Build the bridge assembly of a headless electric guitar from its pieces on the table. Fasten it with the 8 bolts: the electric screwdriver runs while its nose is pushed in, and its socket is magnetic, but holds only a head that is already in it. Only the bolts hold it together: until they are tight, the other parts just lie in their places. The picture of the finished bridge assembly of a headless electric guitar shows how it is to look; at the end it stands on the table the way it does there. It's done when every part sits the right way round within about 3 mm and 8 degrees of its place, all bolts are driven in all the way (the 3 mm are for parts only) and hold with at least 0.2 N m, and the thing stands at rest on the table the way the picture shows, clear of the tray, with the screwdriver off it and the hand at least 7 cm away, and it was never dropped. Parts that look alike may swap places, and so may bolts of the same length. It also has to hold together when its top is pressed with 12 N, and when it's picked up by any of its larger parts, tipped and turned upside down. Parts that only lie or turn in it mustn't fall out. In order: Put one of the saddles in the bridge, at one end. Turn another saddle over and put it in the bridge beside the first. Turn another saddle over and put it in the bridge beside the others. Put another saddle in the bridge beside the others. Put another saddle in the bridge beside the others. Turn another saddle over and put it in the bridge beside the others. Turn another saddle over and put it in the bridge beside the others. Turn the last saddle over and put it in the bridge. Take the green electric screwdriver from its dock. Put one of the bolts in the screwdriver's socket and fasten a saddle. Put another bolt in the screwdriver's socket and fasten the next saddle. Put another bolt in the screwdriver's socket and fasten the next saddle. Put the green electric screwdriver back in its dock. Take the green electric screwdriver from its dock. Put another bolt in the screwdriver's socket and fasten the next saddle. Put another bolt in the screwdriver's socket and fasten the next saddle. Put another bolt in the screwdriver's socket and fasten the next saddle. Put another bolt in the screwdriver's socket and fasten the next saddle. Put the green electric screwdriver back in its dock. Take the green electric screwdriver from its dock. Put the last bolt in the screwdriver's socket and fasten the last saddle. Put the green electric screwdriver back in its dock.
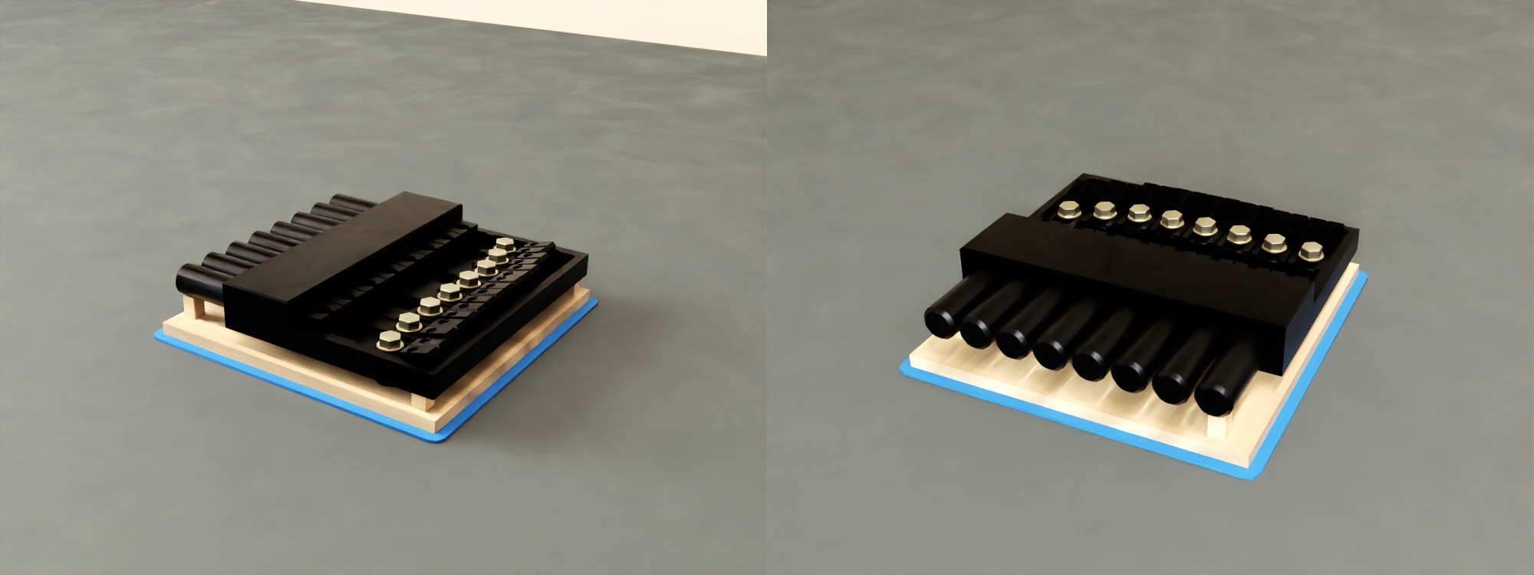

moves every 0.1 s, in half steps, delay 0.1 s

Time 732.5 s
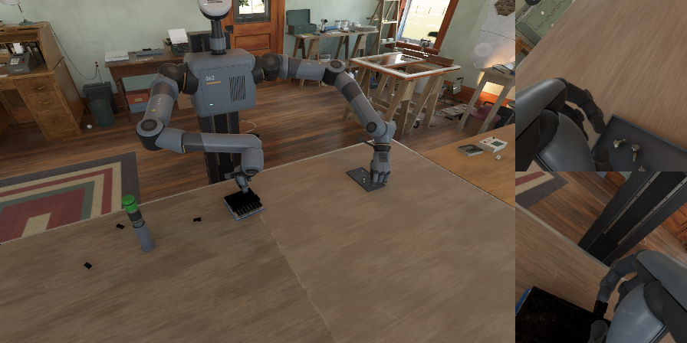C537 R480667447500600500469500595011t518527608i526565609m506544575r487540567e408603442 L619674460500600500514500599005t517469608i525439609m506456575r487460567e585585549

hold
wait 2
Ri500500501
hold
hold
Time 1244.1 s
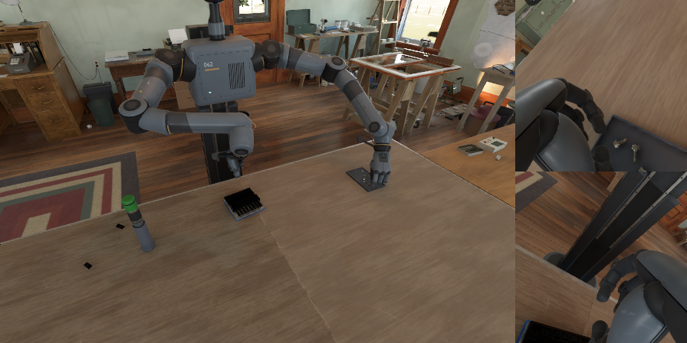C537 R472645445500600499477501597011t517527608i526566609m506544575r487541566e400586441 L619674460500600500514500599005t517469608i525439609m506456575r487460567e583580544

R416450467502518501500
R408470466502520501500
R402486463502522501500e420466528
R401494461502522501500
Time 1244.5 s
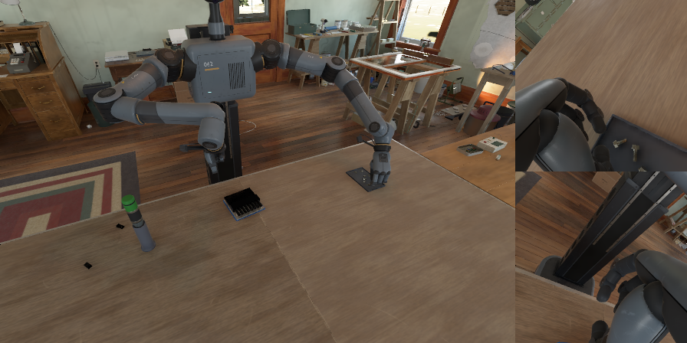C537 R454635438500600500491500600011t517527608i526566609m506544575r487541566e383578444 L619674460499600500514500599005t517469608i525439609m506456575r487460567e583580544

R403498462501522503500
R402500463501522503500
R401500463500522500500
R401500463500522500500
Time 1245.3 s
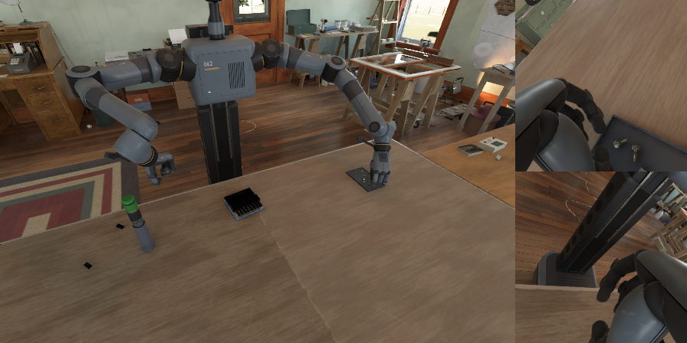C537 R412634421500600500524500597011t517527608i526566609m506544575r487541566e358564460 L619674460500600500514500599005t517469608i525439609m506456575r487460567e583580544

R407508463500522500500
R412524467499520502500
R419544471499518502500
R423562470499516502500
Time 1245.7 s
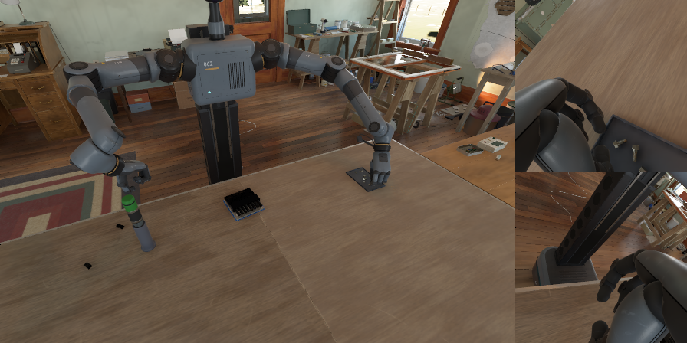C537 R393638414500600500539500592011t517527608i526566609m506544575r487541566e354562464 L619674460500600500514500599005t517469608i525439609m506456575r487460567e583580544

R430574471500516500500
R440584473500514500500e516540483 L500500500
R448592479499510502500
R461596485497508501500
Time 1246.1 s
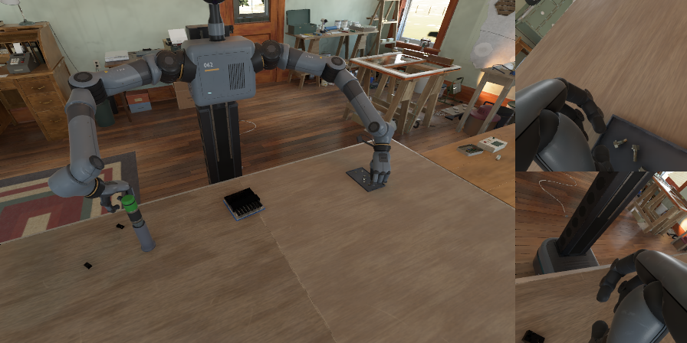C537 R378655408500600501549499587011t517527608i526566609m506544575r487541566e356570462 L619674460500600500514500599005t517469608i525439609m506456575r487460567e583580544

R473590492499506502500
R485576495
R495550498
R498522499497500501500
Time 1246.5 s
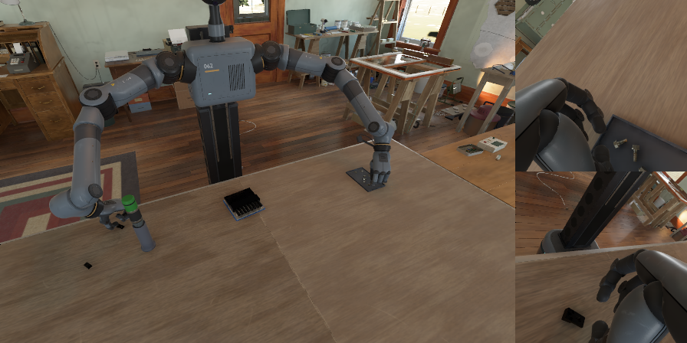C537 R373672406500600501552499585011t517527608i526566609m506544575r487541566e362582458 L619674460500600500514500599005t517469608i525439609m506456575r487460567e584581545

hold
hold
hold
hold
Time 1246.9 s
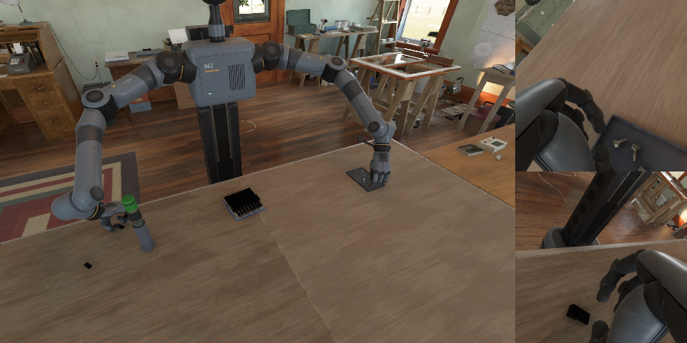C537 R373673406500600500552500585011t517527608i526566609m506544575r487541566e363583458 L619674460500600500514500599005t517469608i525439609m506456575r487460567e584581545

hold
hold
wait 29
R497502503
R492502503
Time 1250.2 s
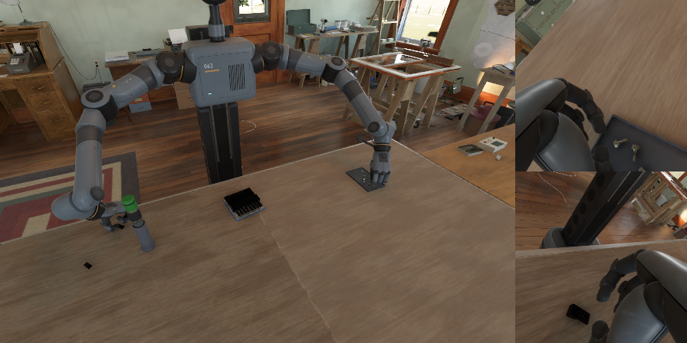C537 R373674406500600500552500585011t517527608i526566609m506544575r487541566e363583458 L619674460500600500514500599005t517469608i525439609m506456575r487460567e584581545

R492504503
R492504503
R491504505
R491504505500502500500
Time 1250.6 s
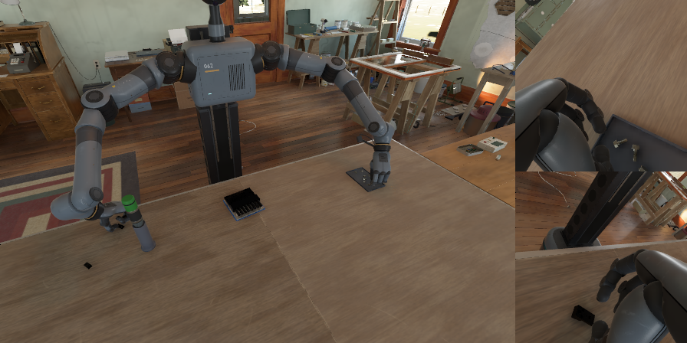C537 R371674407500600500552500585011t517527608i526566609m506544575r487541566e363584458 L619674460500600500514500599005t517469608i525439609m506456575r487460567e584581545

R491506505
R492506503
R492506503
R491506505
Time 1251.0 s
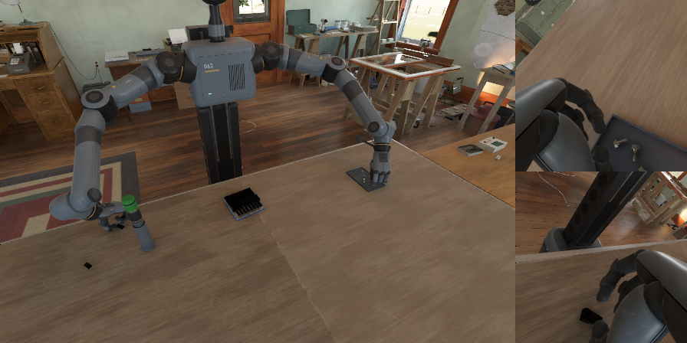C537 R370675408500600500553500585011t517527608i526566609m506544575r487541566e362584459 L619674460500600500514500599005t517469608i525439609m506456575r487460567e584581545

R494506504
R497506501
R501508498
R501508498
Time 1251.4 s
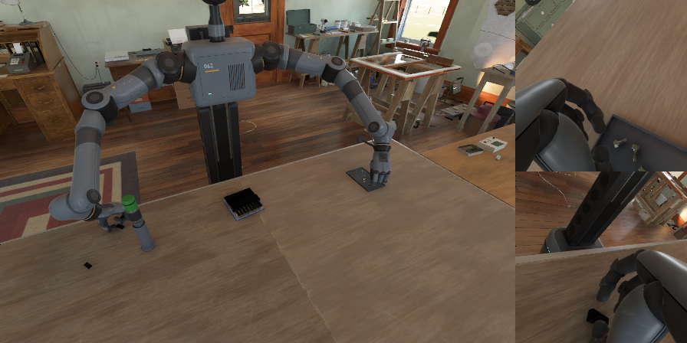C537 R368677408500600500553500585011t517527608i526566609m506544575r487541566e362585459 L619674460500600500514500599005t517469608i525439609m506456575r487460567e584581545

R500506500
R499504502
R499504502
R500504500
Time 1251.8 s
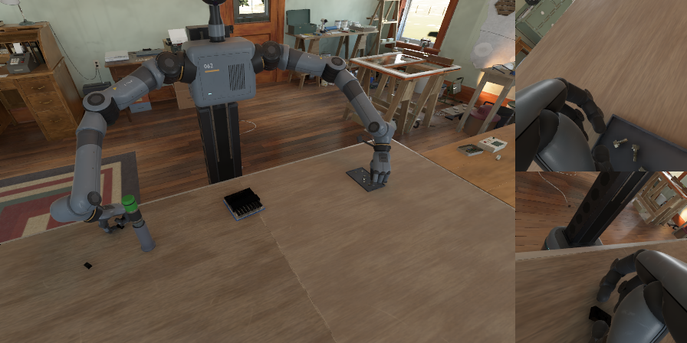C537 R368678408500600500553500585011t517527608i526566609m506544575r487541566e363586458 L619674460500600500514500599005t517469608i525439609m506456575r487460567e584581545

R500504500
R500504500
R500504500
R500504500
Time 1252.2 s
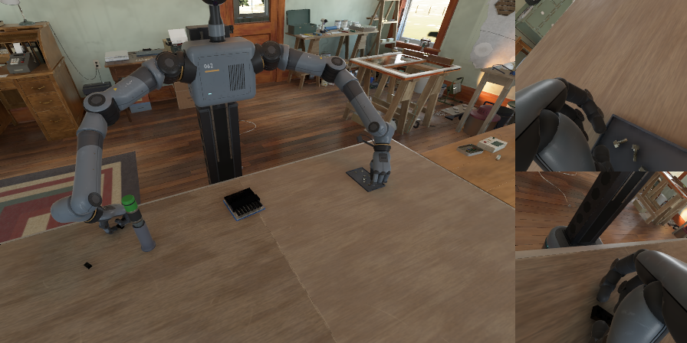C537 R368679408500600500553500585011t517527608i526566609m506544575r487541566e364587458 L619674460500600500514500599005t517469608i525439609m506456575r487460567e584581545

R500504500
R500500500
hold
hold
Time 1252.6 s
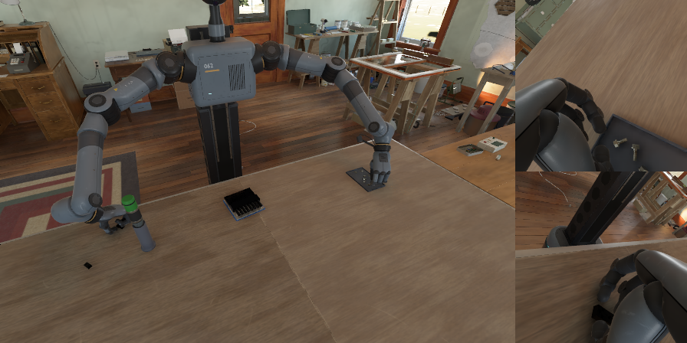C537 R368679408500600500553500585011t517527607i526566609m506544575r487541566e364587458 L619674460500600500514500599005t517469608i525439609m506456575r487460567e584581545

hold
hold
Ri500499500
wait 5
Rt501501500i500499500
Rt500505500i499495500
R500498500
R500496500500510500500t500504500i500495500
R500498500500522500500i499495500
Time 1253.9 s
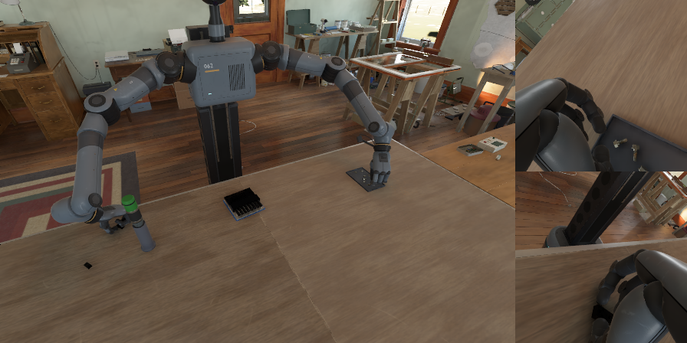C537 R368679408500600500553500585005t517531608i525561609m506544575r487541566e364587458 L619674460500600500514500599005t517469608i525439609m506456575r487460567e584581545

R498500499500528500500i499495500
R498500499500530500500t500497500i499495500
R498500499500532500500t501500499i500499499
R500500500500532500500t501503498i500498497m500500497r500500497
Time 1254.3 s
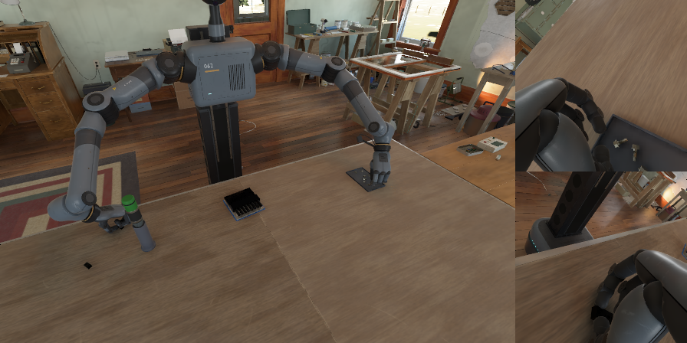C537 R369679408500600500568500574002t517531608i525556610m506544575r487541566e362586460 L619674460500600500514500599005t517469608i525439609m506456575r487460567e584581545

R501500498500532500500i500499498
R501498498501532498500t501505499i500497499m500500497r500500497
R501498498499530497500t500504499m500500497r500500497
R498500499498530499500m500500497r500500497
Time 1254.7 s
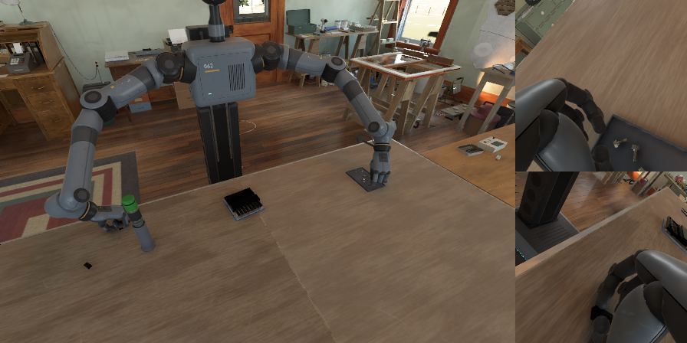C537 R369679408500600501583500555001t517532607i525556608m506544572r487541564e359585462 L619674460500600500514500599005t517469608i525439609m506456575r487460567e584581545

R498500499500532500500m500500497r500500497
R500500500500530500500i500496498m500500497
R500500500500520500500t501502499i500498499m500500499r500501500
R500500500500510500500t501500500i500501500m500500502r500500502
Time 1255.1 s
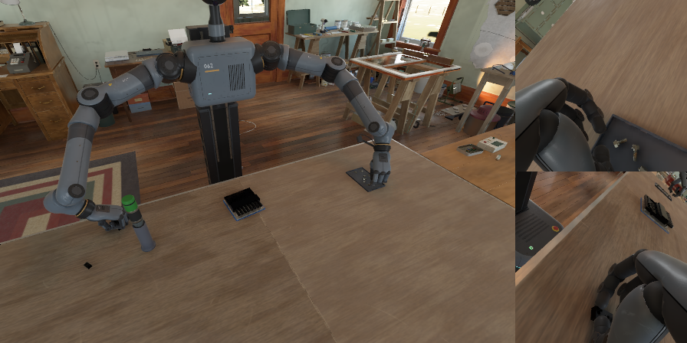C537 R369679407500600501594500535001t517532607i525556609m506544568r487541560e355583466 L619674460500600500514500599005t517469608i525439609m506456575r487460567e584581545

Rt500499500
Rt500498500i500502500
Rt500497500i500503500
Rt500496500i500504500
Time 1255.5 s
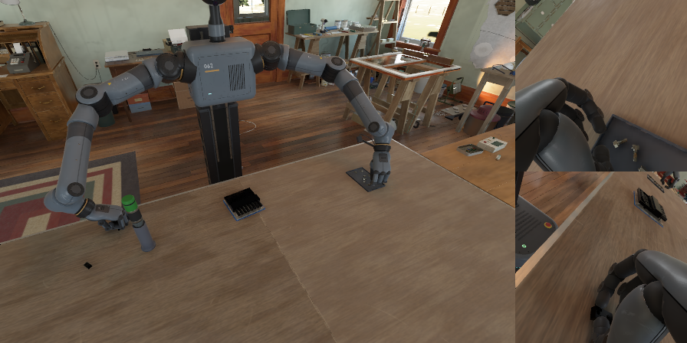C537 R369679407500600501595500531003t517531607i525557609m506544570r487541562e354583466 L619674460500600500514500599005t517469608i525439609m506456575r487460567e584581545

Rt500496500i500507500m500500502r500500502
Rt500498501m500500503r500500503
Rm500500504r500500503
Rr500500503
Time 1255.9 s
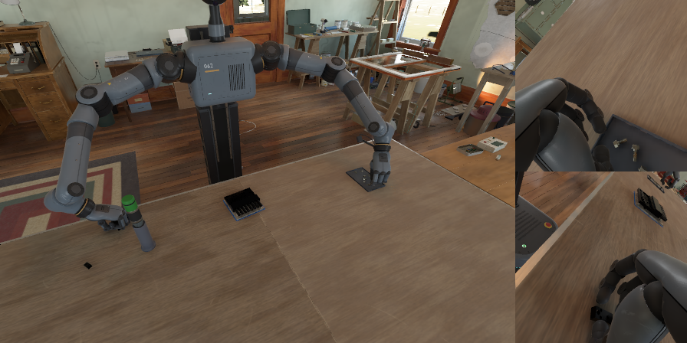C537 R369679407500600501595500531010t517527607i525564609m506544572r487541564e354583466 L619674460500600500514500599005t517469608i525439609m506456575r487460567e584581545

R500494500
R500486500e496484498
R499476502
R500468500
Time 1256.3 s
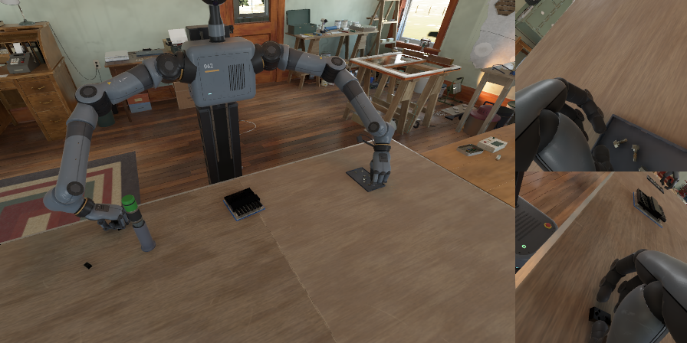C537 R369678407500600501595500531011t517527608i526565609m506544574r487541567e354581466 L619674460500600500514500599005t517469608i525439609m506456575r487460567e584581545

R499474502
hold
hold
hold
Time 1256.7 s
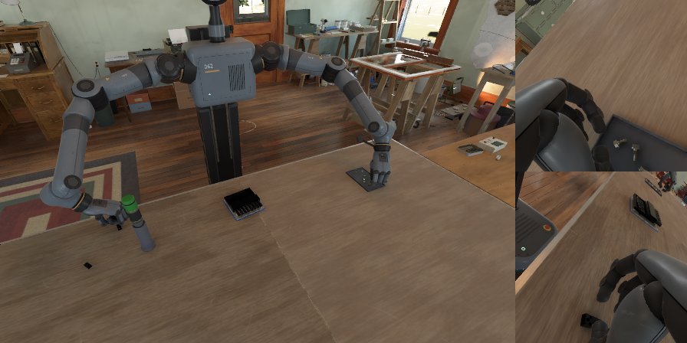C537 R369673408500600500595500531011t517527608i526565609m506544574r487541567e352577467 L619674460500600500514500599005t517469608i525439609m506456575r487460567e584581545

hold
hold
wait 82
R502498495500496500500
R506496485500490500500
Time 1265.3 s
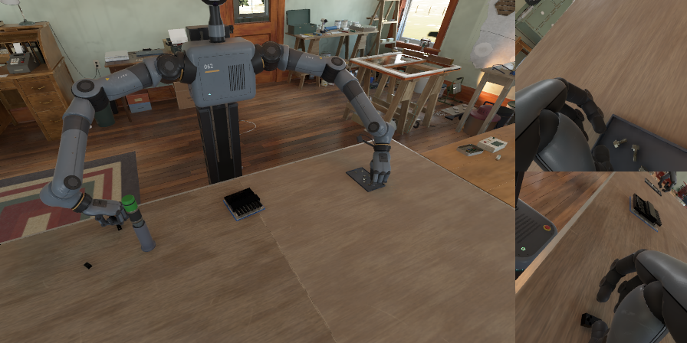C537 R369673408500600501595500531011t517527608i526565609m506544574r487541567e352577467 L619674460500600500514500599005t517469608i525439609m506456575r487460567e584581545

R509496480500486500500
R510496478500486500500
R507498484500490500500
hold
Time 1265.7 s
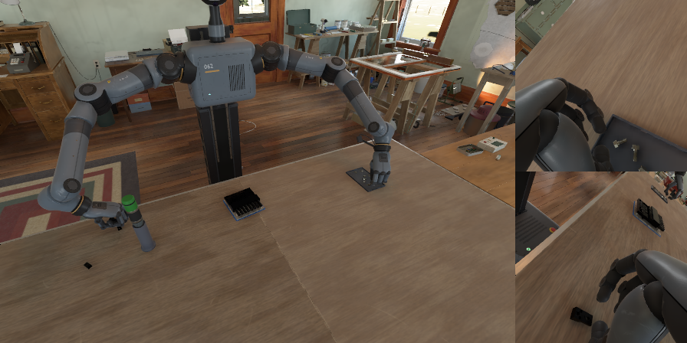C537 R370672404500600501592500539011t517527608i526565609m506544574r487541567e356580464 L619674460500600500514500599005t517469608i525439609m506456575r487460567e584581545

hold
hold
hold
hold
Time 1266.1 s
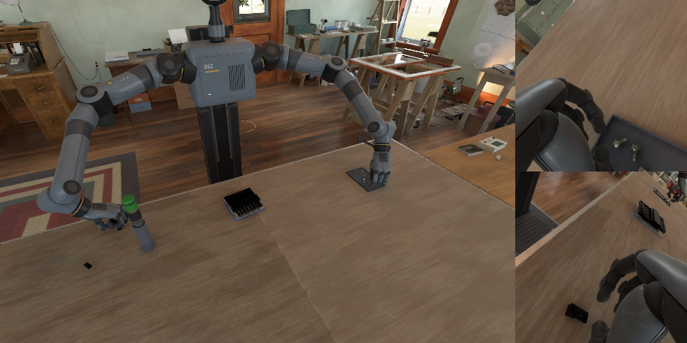C537 R371672403500600500591500541011t517527608i526565609m506544574r487541567e357581463 L619674460500600500514500599005t517469608i525439609m506456575r487460567e584581545

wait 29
R500500500496500498500
R498502505487500490500
R493504510479500484500
R491504511473500482500
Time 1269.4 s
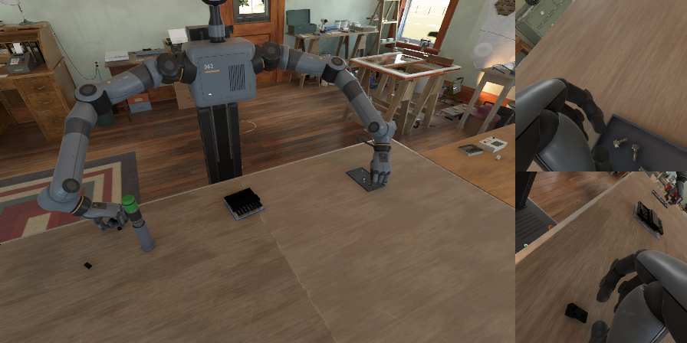C537 R371673404504600494591498541011t517527608i526565609m506544574r487541567e355580465 L620674460500600500514500599005t517469608i525439609m506456575r487460567e584581545

R493504512471500481500
R494506513472498479500
R494506513472498479500
R493506512471500481500
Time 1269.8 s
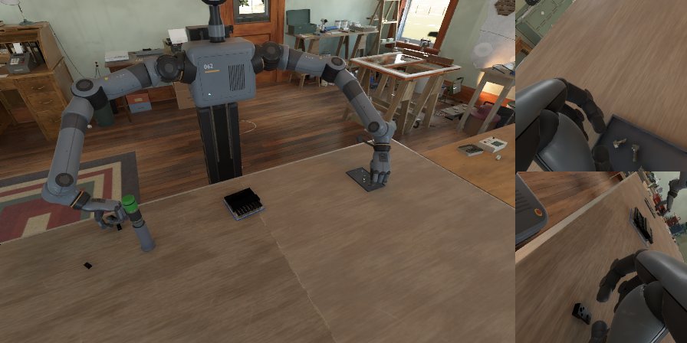C537 R369674406519595474590494542011t517527608i526565609m506544574r487541567e349578472 L619674460500600500514500599005t517469608i525439609m506456575r487460567e584581545

R494506513473500482500e482514536
R494506513474500480500
R492506514474500480500e486530537
R493506510471500481500
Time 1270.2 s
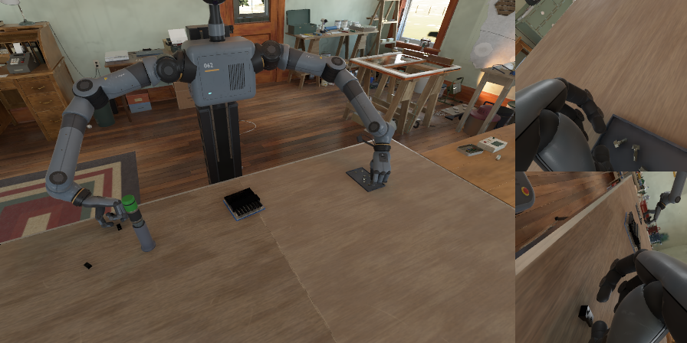C537 R368675408531584456589490544011t517527608i526565609m506544574r487541567e346580479 L619674460500600500514500599005t517469608i525439609m506456575r487460567e583580545

R495506511475500482500e491534535
R498502505485500489500
R498502504
hold
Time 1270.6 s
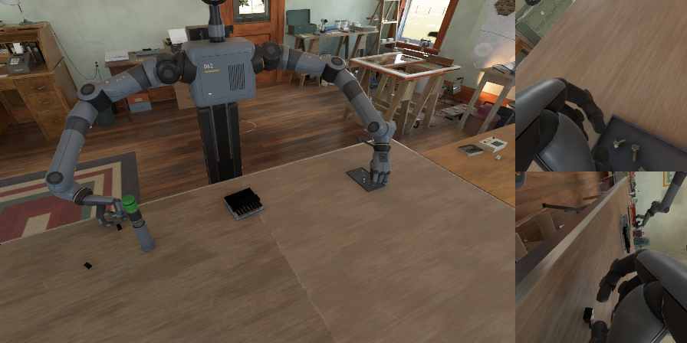C537 R368676409539573444588487546011t517527608i526565609m506544574r487541567e344586485 L619674460500600500514500599005t517469608i525439609m506456575r487460567e584581545

hold
hold
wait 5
R500504500
R500508500e502514505
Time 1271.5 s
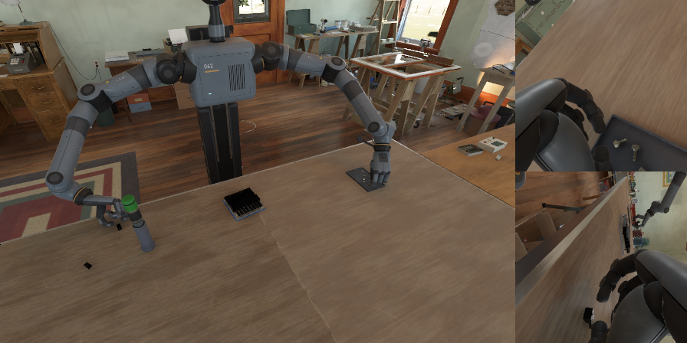C537 R368676409539573445588487546011t517527608i526565609m506544574r487541567e344586485 L619674460500600500514500599005t517469608i525439609m506456575r487460567e584581545

R499510502
R499508502
R500506500e502514505
hold
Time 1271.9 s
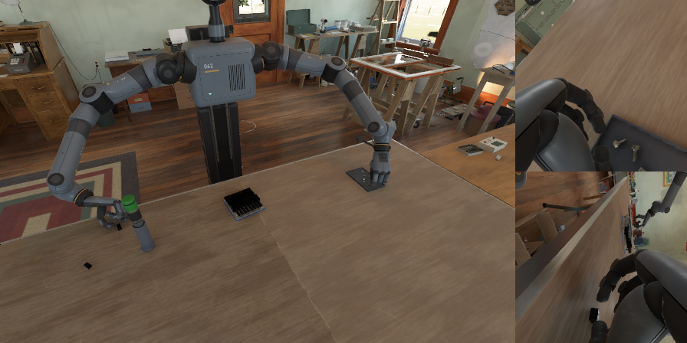C537 R368677409539573445588487546011t517527608i526565609m506544574r487541567e344589486 L619674460500600500514500599005t517469608i525439609m506456575r487460567e584581545

R500504500e501514507
R501504498
R500506500
Re504512506
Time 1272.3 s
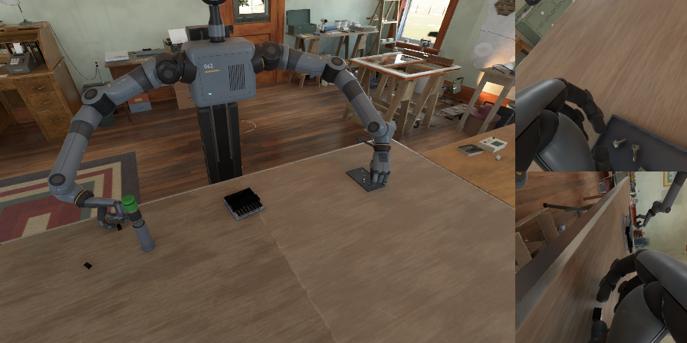C537 R368679409539574445588487546011t517527608i526565609m506544574r487541567e345592487 L619674460500600500514500599005t517469608i525439609m506456575r487460567e584581545

R500500500e500500500
hold
hold
hold
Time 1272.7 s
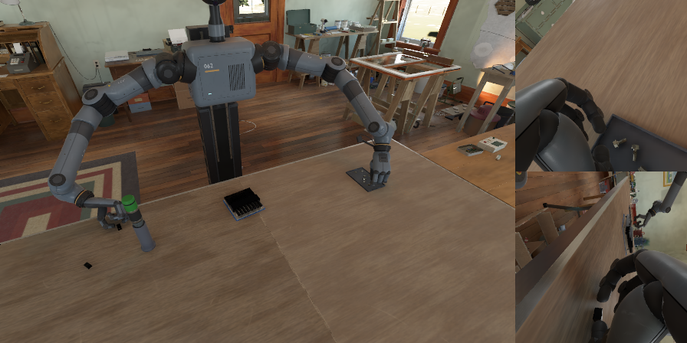C537 R368679409539574445588487546011t517527608i526565609m506544574r487541567e345592487 L619674460500600500514500599005t517469608i525439609m506456575r487460567e584581545

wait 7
Rt500505499i499496500
Rt500505500i499495500
Re499506506
Ri499495500
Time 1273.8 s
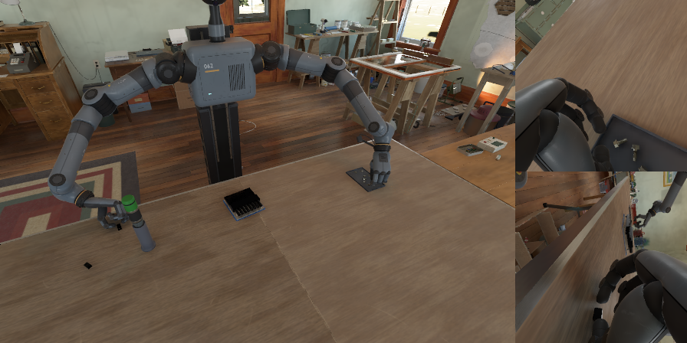C537 R368679409539573445588487546006t517530608i525562609m506544574r487541567e345592487 L619674460500600500514500599005t517469608i525439609m506456575r487460567e584581545

Ri499495500
Rt500501500
Rt500503500i499495500
Rt500500499i500499499
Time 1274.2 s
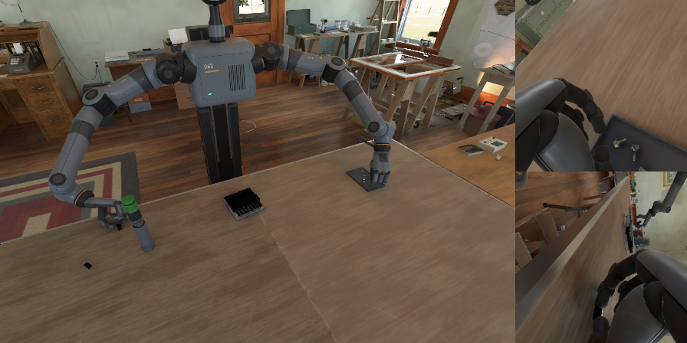C537 R368678409539573445588487546002t517532608i525557609m506544574r487541567e345592488 L619674460500600500514500599005t517469608i525439609m506456575r487460567e584581545

Rt501502498i500498498m500500499r500500499
Rt501504497i500496497m500500497r500500497
Rt501504498
Rt501504499m500500497r500500497
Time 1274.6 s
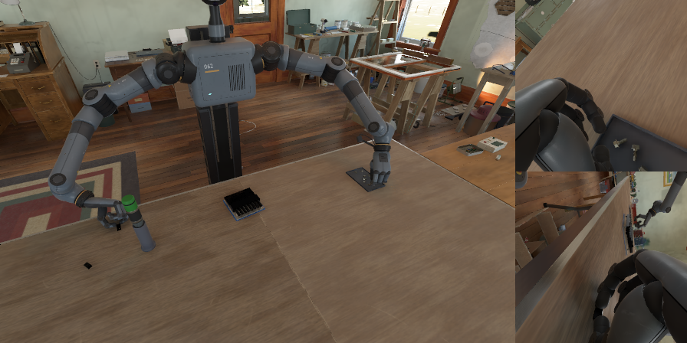C537 R368679409539574445588487546001t517533607i525556608m506544573r487541566e345592488 L619674460500600500514500599005t517469608i525439609m506456575r487460567e584581545

Rm500500497r500500497
Rm500500497r500500497
Rm500500497r500500497
Rm500500497r500500497
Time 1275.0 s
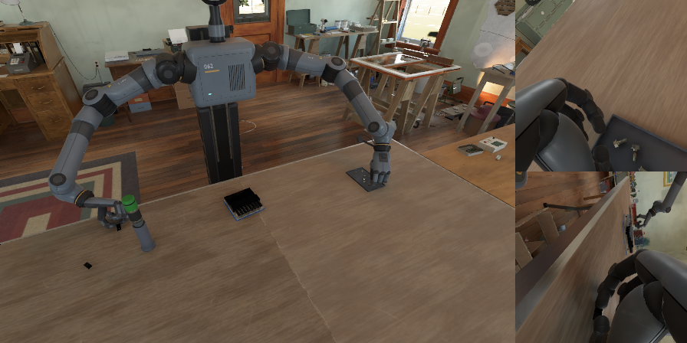C537 R368679409539574445588487546001t517533607i525556608m506544569r487541562e345592488 L619674460500600500514500599005t517469608i525439609m506456575r487460567e584581545

Rm500500497
R500500500m500500497r500501497
Rm500500497
Rm500501498
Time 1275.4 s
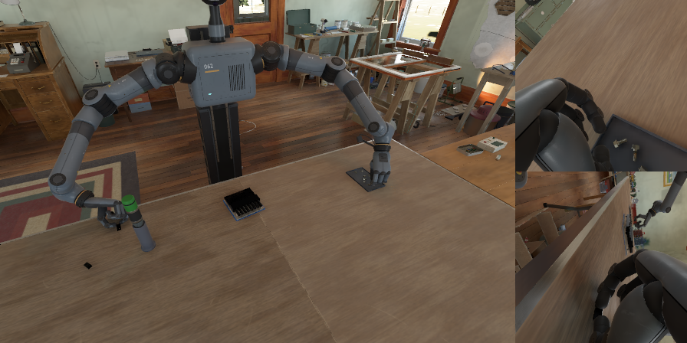C537 R368679409539573445588487546001t517533607i525556609m506544566r487541558e345592488 L619674460500600500514500599005t517469608i525439609m506456575r487460567e584581545

Rr500501499
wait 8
Ri500495498
hold
hold
hold
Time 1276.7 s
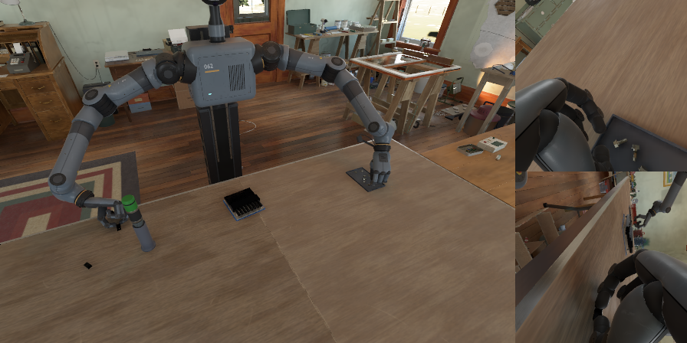C537 R368678409539573445588487546001t517533607i525556609m506545564r486542556e345592488 L619674460500600500514500599005t517469608i525439609m506456575r487460567e584581545

hold
hold
hold
hold
hold
hold
hold
hold
hold
hold
hold
hold
hold
hold
hold
hold
hold
hold
hold
hold
hold
hold
hold
Ri500495497
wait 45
Rt500503499
hold
hold
hold
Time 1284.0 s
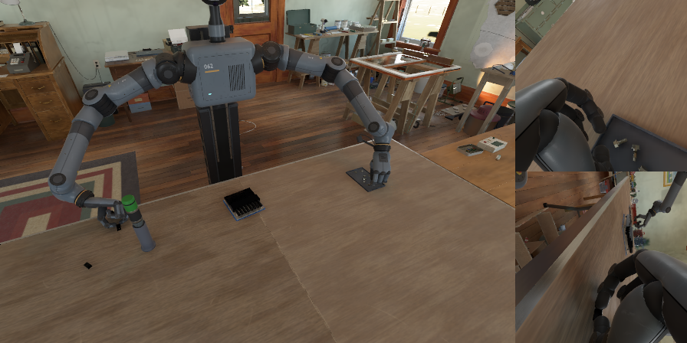C537 R368678409539573445588487546001t517533607i525556609m506545564r486542556e345592488 L619674460500600500514500599005t517469608i525439609m506456575r487460567e584581545

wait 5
Rt501503499
hold
hold
hold
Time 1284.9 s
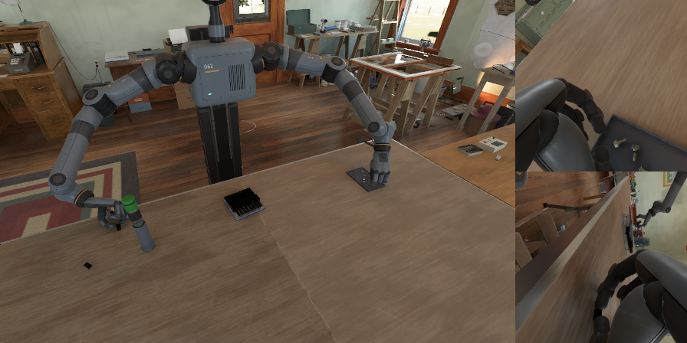C537 R368678409539573445588487546001t517533607i525556609m506545564r486542556e345592488 L619674460500600500514500599005t517469608i525439609m506456575r487460567e584581545

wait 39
Ri500495496
hold
hold
Ri500495497
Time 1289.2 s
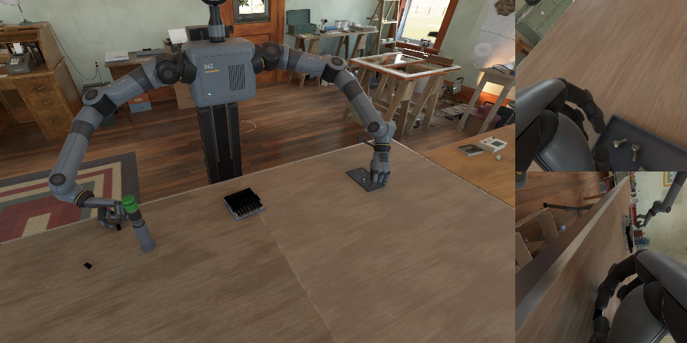C537 R368679409539574445588487546001t517532608i525555608m506545564r486542556e345592488 L619674460500600500514500599005t517469608i525439609m506456575r487460567e584581545

hold
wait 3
Rt502504499
hold
hold
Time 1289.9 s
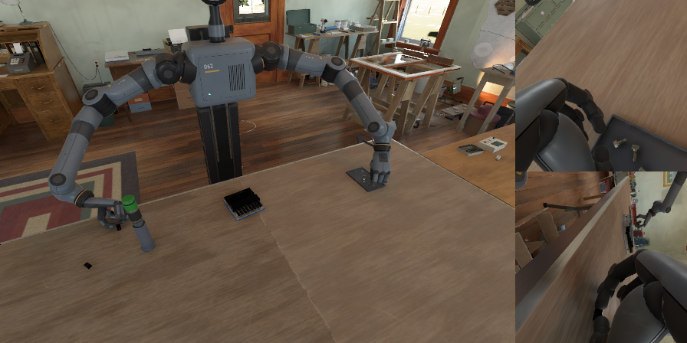C537 R368679409539573445588487546001t517532608i525555608m506545564r486542556e345592488 L619674460500600500514500599005t517469608i525439609m506456575r487460567e584581545

Rt501504499
hold
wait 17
Ri500496498
hold
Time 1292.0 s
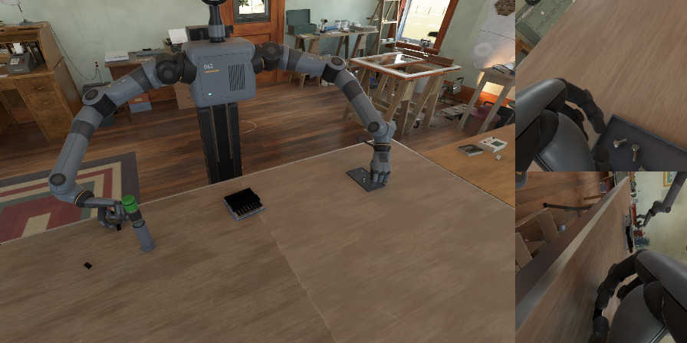C537 R368679409539573445588487546002t517532608i525555608m506545564r486542556e345592488 L619674460500600500514500599005t517469608i525439609m506456575r487460567e584581545

hold
hold
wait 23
Rt500504499
hold
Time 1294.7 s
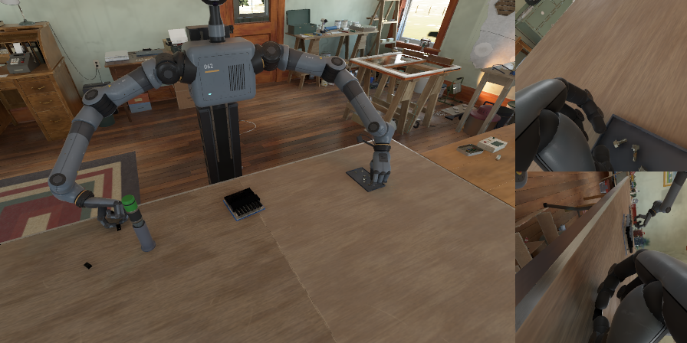C537 R368679409539573445588487546001t517532608i525556608m506545564r486542556e345592488 L619674460500600500514500599005t517469608i525439609m506456575r487460567e584581545

hold
hold
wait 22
Rt502504498
hold
